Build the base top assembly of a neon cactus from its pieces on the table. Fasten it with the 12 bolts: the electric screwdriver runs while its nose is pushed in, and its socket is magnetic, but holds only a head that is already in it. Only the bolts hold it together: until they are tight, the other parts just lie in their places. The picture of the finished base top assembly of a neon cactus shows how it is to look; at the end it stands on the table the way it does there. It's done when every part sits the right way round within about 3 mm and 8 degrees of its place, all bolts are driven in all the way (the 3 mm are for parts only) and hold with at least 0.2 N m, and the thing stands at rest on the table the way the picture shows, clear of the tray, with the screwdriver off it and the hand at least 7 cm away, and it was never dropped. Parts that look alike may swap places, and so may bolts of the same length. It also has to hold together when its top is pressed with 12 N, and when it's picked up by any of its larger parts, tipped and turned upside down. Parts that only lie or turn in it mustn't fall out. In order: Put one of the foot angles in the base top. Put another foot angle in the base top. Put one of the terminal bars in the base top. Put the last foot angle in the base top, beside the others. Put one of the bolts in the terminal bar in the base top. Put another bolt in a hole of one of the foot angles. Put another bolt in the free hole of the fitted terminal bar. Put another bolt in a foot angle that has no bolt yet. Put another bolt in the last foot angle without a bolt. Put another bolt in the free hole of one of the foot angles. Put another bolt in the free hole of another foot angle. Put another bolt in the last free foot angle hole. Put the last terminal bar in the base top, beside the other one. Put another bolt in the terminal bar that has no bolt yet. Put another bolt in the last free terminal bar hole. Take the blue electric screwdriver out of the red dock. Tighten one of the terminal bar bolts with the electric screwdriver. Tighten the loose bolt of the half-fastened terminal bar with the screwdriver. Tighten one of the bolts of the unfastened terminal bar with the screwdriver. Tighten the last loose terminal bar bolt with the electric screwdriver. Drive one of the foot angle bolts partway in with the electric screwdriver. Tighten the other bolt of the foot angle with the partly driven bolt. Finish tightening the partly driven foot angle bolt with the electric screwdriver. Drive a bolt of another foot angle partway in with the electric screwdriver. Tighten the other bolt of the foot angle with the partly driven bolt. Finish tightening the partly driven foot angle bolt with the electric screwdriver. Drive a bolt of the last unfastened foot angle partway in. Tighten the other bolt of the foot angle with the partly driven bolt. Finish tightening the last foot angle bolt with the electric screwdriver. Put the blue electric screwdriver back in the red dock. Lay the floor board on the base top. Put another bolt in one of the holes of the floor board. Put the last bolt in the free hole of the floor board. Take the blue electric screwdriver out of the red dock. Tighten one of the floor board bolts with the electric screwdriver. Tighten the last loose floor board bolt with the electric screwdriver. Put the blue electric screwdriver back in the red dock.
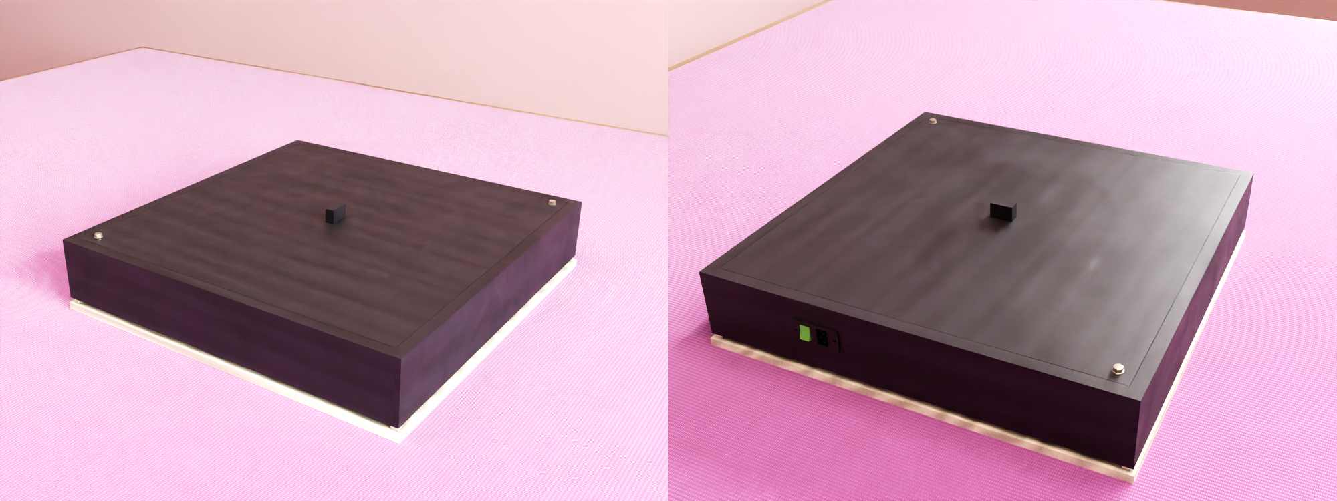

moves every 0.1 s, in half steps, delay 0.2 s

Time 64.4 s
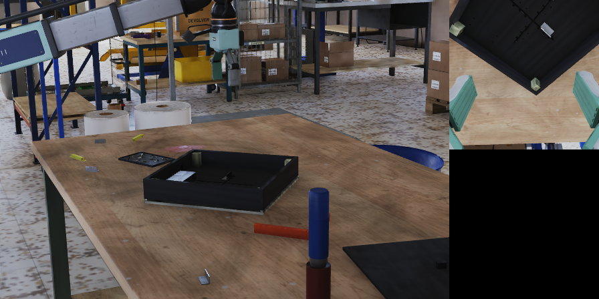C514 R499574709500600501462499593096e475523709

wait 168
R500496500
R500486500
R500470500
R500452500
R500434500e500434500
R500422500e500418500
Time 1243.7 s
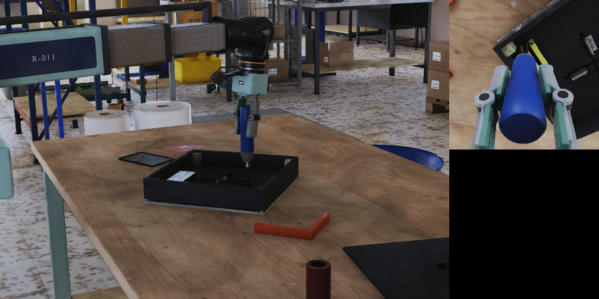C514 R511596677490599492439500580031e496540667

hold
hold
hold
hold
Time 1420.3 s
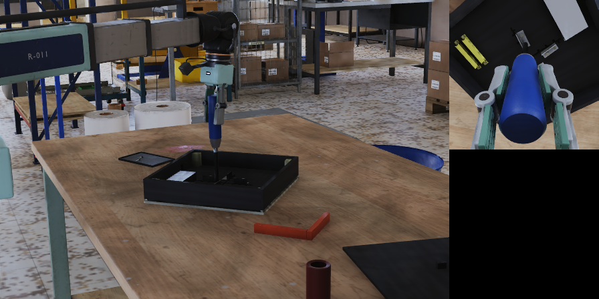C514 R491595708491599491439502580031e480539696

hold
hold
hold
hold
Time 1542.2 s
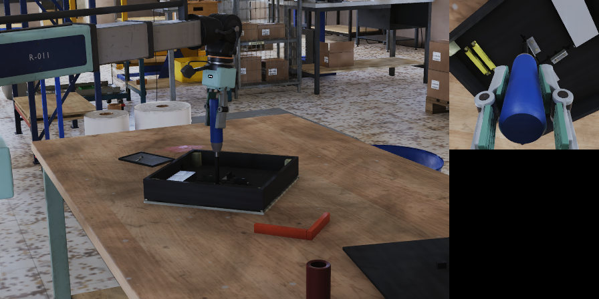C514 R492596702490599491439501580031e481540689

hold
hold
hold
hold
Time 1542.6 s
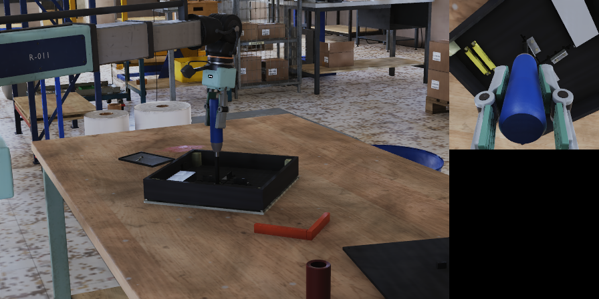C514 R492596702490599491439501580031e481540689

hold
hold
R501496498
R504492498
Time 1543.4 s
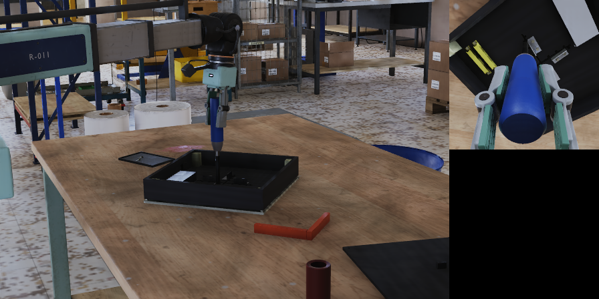C514 R493595701490599491439501580031e482540689

R489480507
R481486510
R474492513
R472498514
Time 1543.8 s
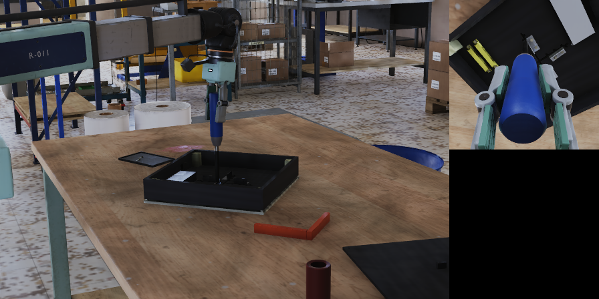C514 R492592702490599491439501580031e481537690

R473504512
R476508510
R482512508
hold
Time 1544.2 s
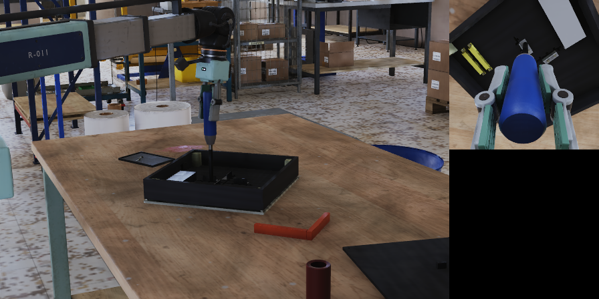C514 R488592704490599491439501580031e478536691

hold
hold
hold
hold
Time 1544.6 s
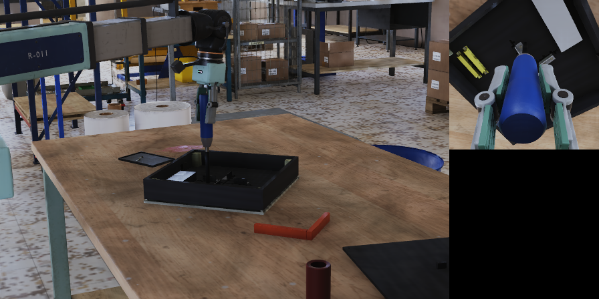C514 R486594705490599491439501580031e476538692

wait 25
R500502500
R500504500
R501508498
R501508498
R501508498
R500506500
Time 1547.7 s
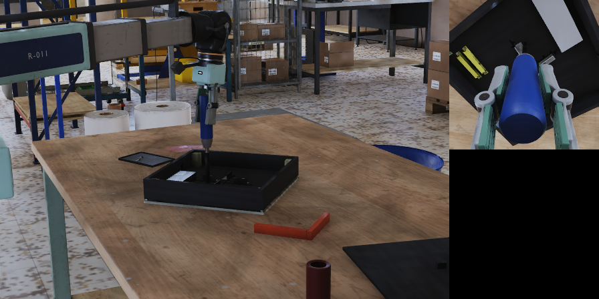C514 R486594705490599491439501580031e476539692

hold
R500502500
hold
hold
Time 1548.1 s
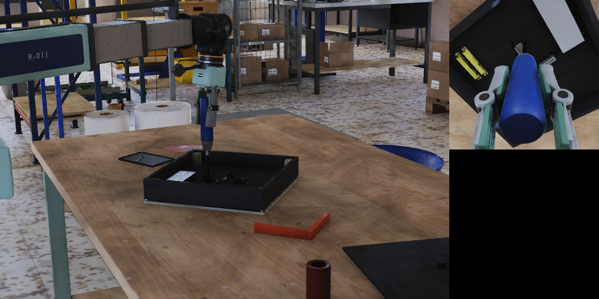C514 R486596705490599491439501580031e476540692

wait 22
R503498499
hold
hold
R503498499
R503498499
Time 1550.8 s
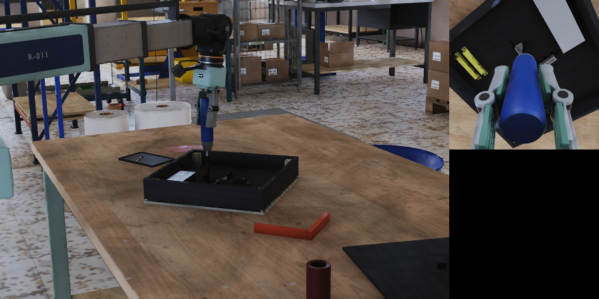C514 R487596705490599491439501580031e476540692

hold
hold
hold
hold
hold
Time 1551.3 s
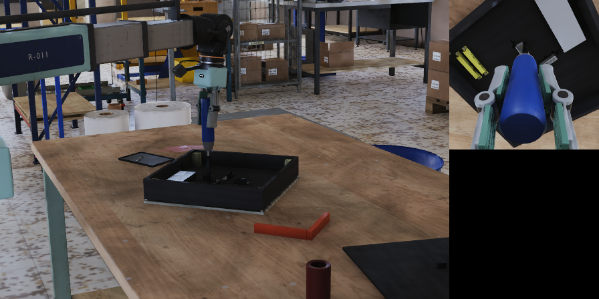C514 R487596705490599491439501580031e476540692

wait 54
R497496501
R497492501
R497486501
R499484502
R502482501
hold
hold
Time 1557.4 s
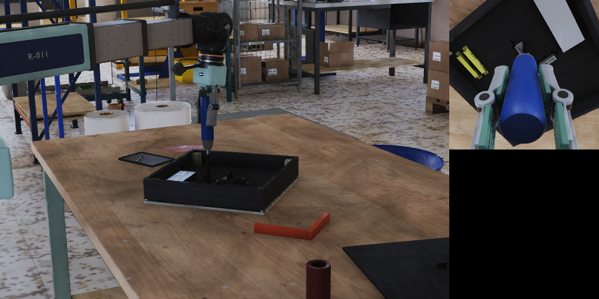C514 R487595705490599491439501580031e476539692

hold
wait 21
R504498498
R507498495
R510498494
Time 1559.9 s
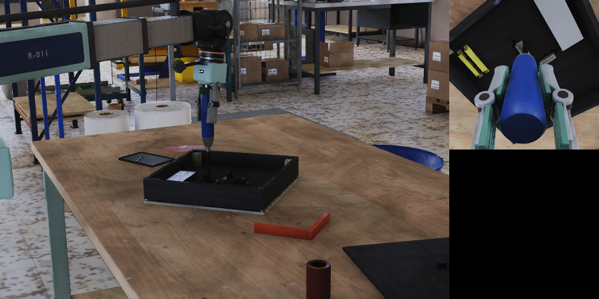C514 R487594705490599491439501580031e476538692

R512498495
R509498496
R506498497
R504500498
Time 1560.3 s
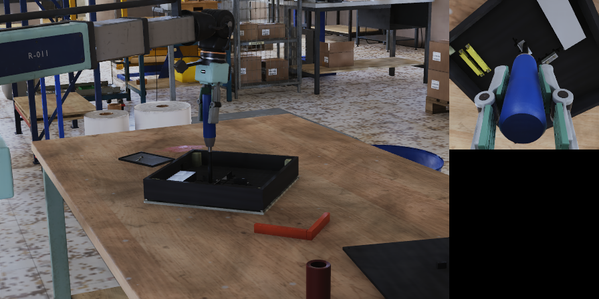C514 R488594704490599491439501580031e478538691

hold
hold
R500500500
hold
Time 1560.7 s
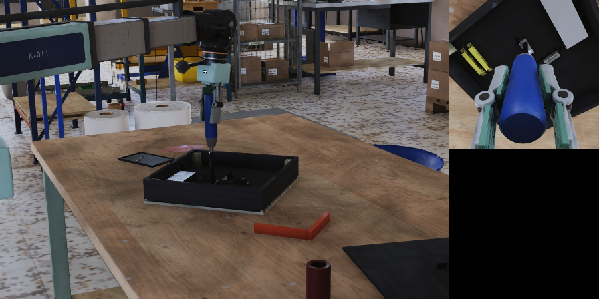C514 R489594704490599491439501580031e478538691

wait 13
R500500500
hold
R500502500
hold
R500502500
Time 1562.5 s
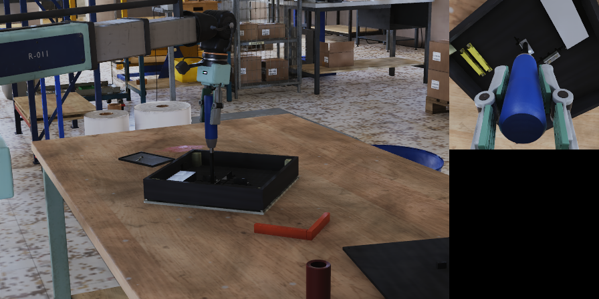C514 R489594704490599491439501580031e478538691

hold
R500502500
R500500500
hold
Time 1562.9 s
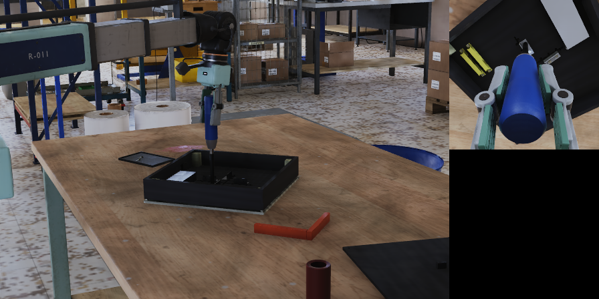C514 R489595704490599491439501580031e478539691

hold
hold
hold
hold
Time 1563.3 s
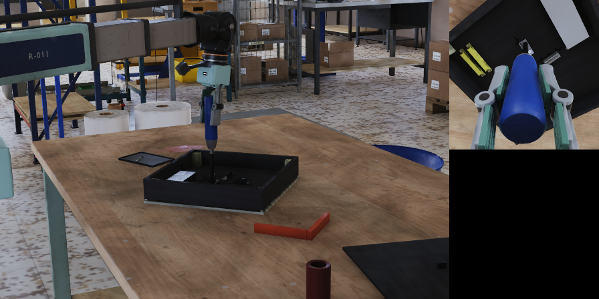C514 R489595704489599491439501580031e478539691

hold
hold
hold
hold
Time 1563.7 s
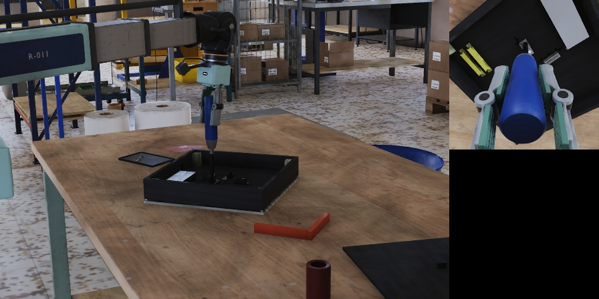C514 R489595704489599491439501580031e478539691

hold
hold
hold
hold
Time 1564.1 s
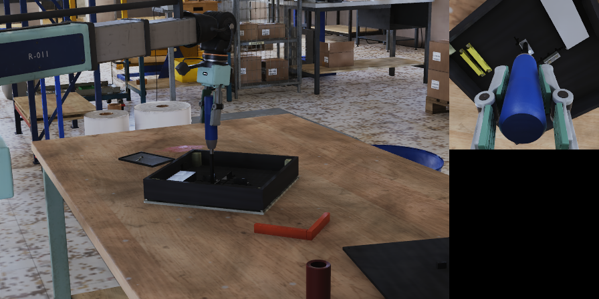C514 R489595704489599491439501580031e478539691

hold
hold
hold
hold
R503500499
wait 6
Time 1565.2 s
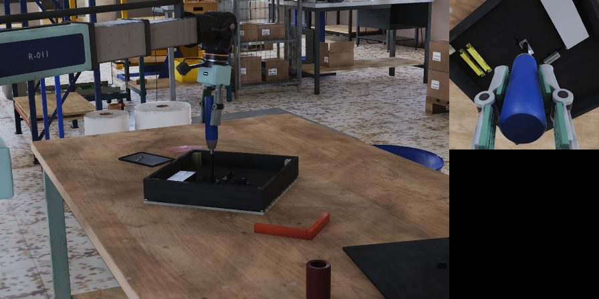C514 R489595704489599491439500580031e479539691

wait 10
R500502500
R500504500
hold
R500506500
hold
R500506500
hold
R500506500
hold
R501506498
hold
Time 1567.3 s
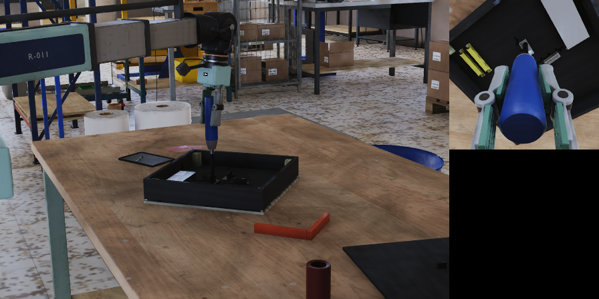C514 R489595704489599491439501580031e479539691

R503506499
hold
R502508501
hold
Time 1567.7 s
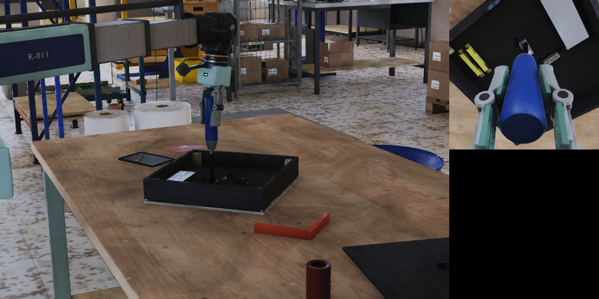C514 R489595704489599492439500580031e479539691

hold
hold
hold
R501506498
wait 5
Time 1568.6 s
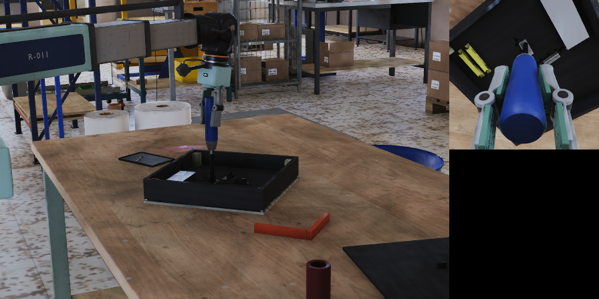C514 R489596704489599491439500580031e479540691

hold
hold
hold
hold
R500508500
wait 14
R503504499
R503500499
R503496499
R501496498
R500496500
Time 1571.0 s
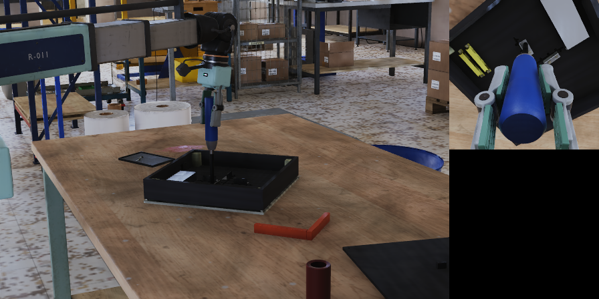C514 R489595704489599491439500580031e479540691

R500496500
hold
hold
hold
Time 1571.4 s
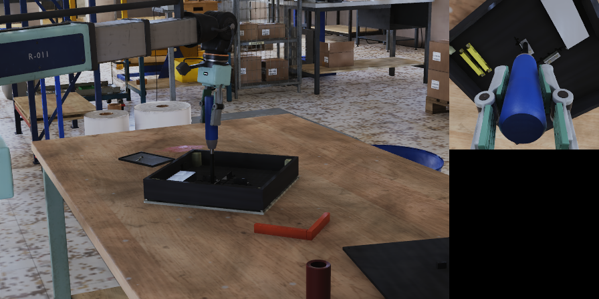C514 R489595704489599491439501580031e479539691

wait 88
R500496500
R500494500
R498492499
R496494500
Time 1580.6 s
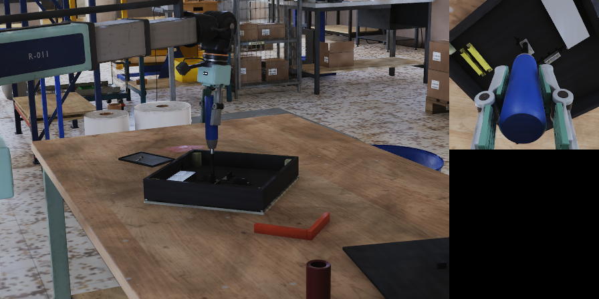C514 R489595704490599491439501580031e479539691

hold
R495498502
hold
hold
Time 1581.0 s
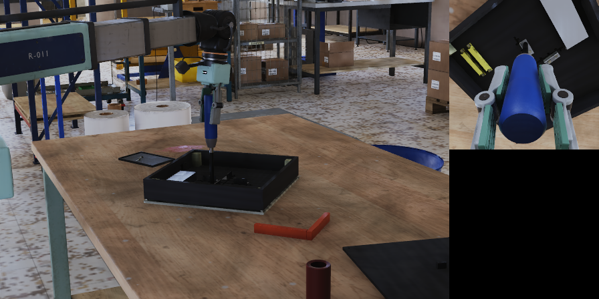C514 R489594704490599491439501580031e478538691

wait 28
R500500500
hold
R500502500
hold
hold
